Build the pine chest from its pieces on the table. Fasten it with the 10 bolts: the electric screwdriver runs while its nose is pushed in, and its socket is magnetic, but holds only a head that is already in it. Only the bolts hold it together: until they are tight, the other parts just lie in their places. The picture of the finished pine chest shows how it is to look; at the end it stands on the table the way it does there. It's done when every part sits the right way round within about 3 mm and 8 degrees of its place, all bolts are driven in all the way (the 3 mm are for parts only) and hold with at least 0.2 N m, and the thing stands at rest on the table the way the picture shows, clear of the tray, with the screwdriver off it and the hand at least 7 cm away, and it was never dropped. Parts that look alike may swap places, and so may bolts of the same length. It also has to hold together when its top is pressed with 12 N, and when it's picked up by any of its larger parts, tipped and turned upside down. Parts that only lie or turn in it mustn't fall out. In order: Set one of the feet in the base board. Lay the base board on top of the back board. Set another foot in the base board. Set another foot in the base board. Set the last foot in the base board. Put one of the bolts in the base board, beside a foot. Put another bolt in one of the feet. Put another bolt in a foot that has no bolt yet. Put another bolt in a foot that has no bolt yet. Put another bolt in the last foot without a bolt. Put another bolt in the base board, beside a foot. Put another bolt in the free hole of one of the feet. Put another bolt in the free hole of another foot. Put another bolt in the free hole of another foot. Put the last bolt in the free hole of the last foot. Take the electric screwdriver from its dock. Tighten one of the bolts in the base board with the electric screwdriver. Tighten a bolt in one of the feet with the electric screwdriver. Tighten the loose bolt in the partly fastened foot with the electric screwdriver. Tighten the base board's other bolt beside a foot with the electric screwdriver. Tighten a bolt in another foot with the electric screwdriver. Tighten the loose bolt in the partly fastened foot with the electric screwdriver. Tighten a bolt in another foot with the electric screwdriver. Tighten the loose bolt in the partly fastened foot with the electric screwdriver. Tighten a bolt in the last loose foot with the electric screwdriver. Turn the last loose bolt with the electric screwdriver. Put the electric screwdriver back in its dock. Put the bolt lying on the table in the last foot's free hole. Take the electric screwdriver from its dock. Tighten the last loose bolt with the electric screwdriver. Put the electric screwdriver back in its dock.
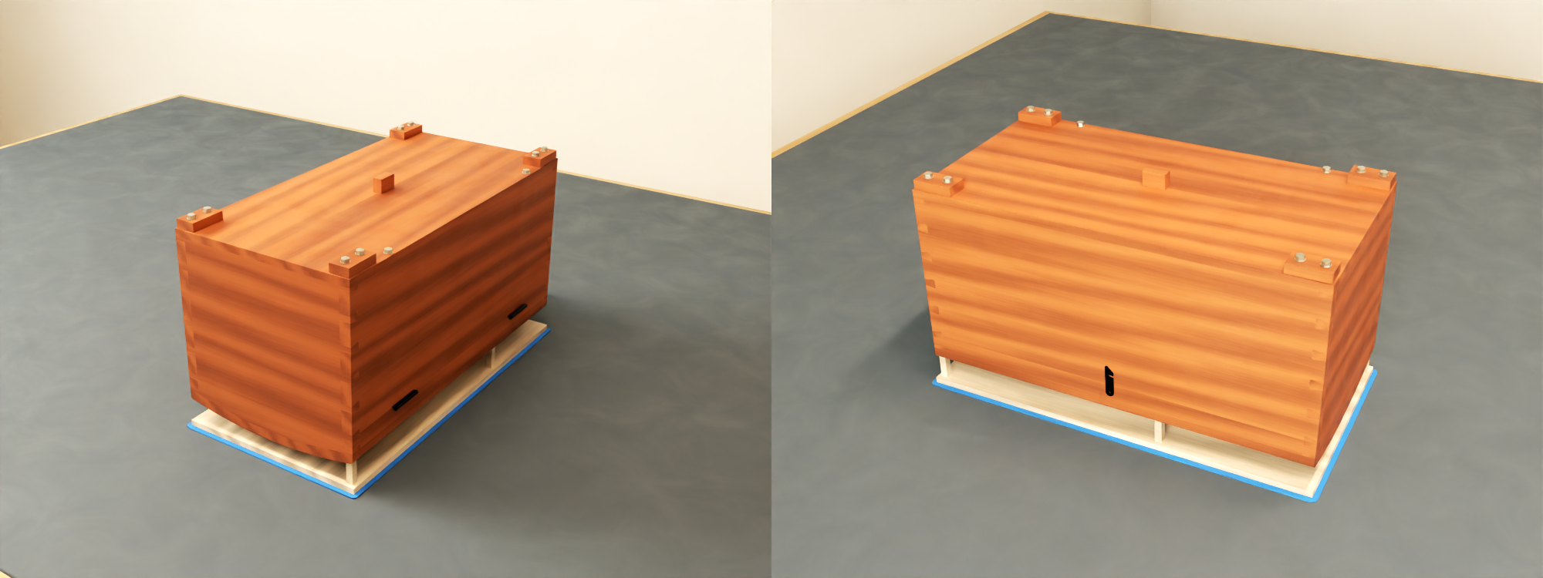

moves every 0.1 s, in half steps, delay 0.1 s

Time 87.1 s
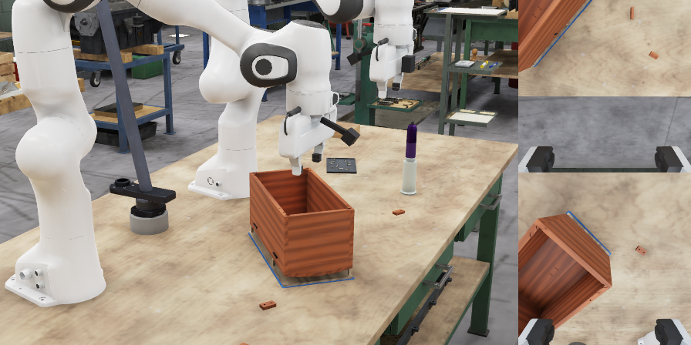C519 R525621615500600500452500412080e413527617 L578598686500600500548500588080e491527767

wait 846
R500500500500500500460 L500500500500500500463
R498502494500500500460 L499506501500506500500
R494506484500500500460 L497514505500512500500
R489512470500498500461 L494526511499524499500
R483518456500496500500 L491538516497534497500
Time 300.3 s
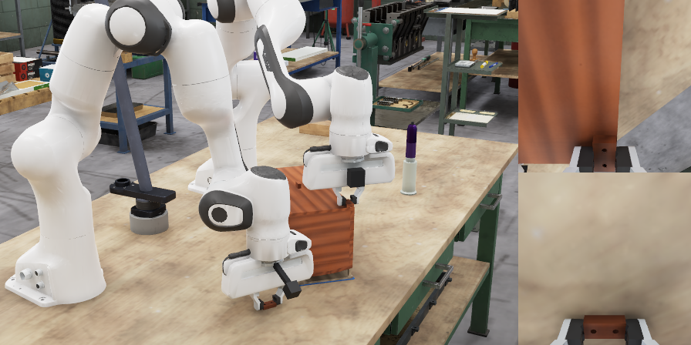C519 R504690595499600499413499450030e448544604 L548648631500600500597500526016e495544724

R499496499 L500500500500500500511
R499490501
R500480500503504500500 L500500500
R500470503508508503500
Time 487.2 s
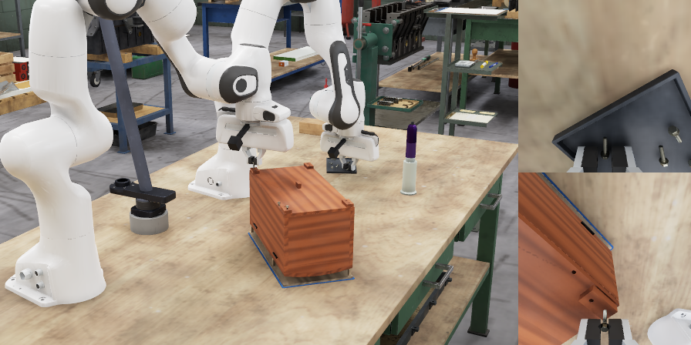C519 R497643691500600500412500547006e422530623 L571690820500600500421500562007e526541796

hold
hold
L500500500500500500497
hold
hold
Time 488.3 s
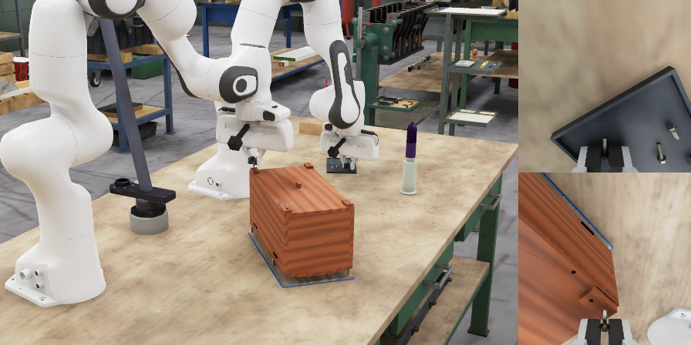C519 R497643691500600500412500547006e422530623 L571689821500600500421500562006e526541797

L500502503
hold
hold
hold
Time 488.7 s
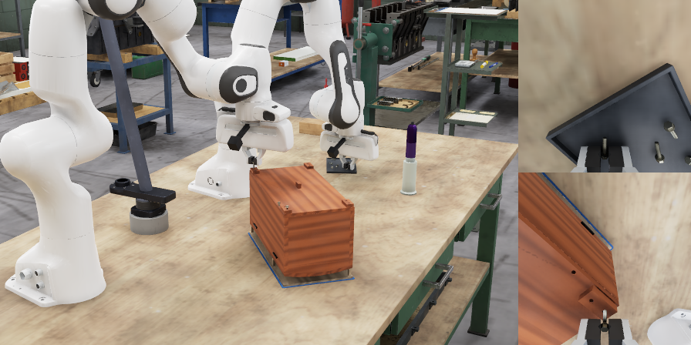C519 R497643691500600500412500547006e422530623 L571690822500600500421500562006e526541797

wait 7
L500500500500500500504
R499504499
R499502499
R499498499
R500494500
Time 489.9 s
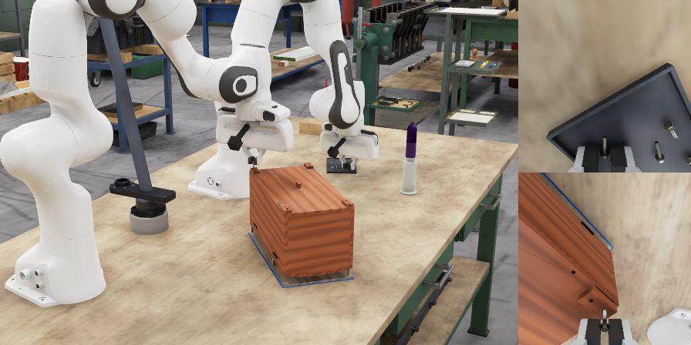C519 R497643691500600500412500547006e422530623 L571690822500600500421500562010e526541797

R501492499
R500492500
R500496500 L500498500
L500496500
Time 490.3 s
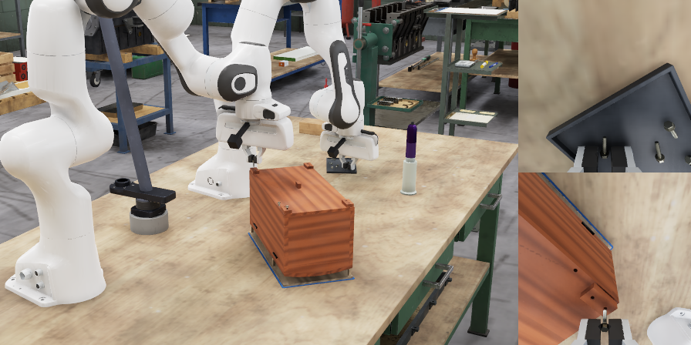C519 R497642691500600500412500547006e420529625 L571690822500600500421500562010e526541797

L500490500
L499486499500500500503
L499482499
L499482499
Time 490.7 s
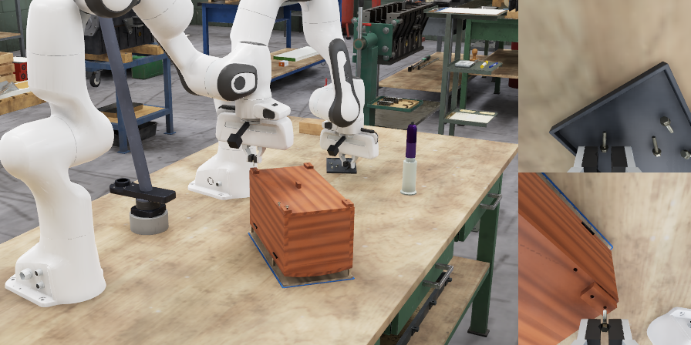C519 R497642691500600500412500547006e420529625 L571688822500600500421500562012e524539796

L499482499500500500495
L499484496
L499488496
L499494499499500501504
